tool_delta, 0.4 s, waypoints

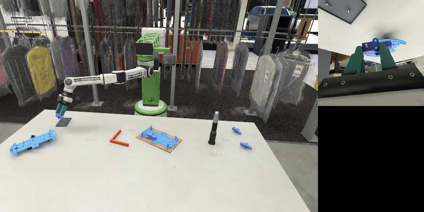R -677 688 1188, -31 82 -48, 83 -1 -55, 37. Base. Camera 810, 1 46 89, 100 -2 0

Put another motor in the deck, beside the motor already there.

R500501500500500500488 B501621498
